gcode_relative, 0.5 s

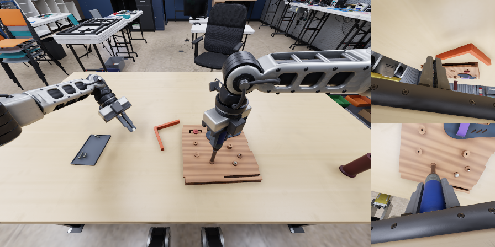R 356 -100 927, 2 1 -100, 50 -86 0, 32. L 480 223 837, -39 -55 -74, 80 -60 3, 4. Base. Head 0 47. Camera 119 0 1250, 68 0 -73, 0 -100 0

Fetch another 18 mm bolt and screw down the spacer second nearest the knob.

T1 G91 G1 X0.0 Y-0.6 Z-0.7 A0.0 B0.0 C0.0 S21.5
T2 G91 G1 X-2.4 Y-90.5 Z5.2 A-15.6 B12.5 C-0.8 S0.0
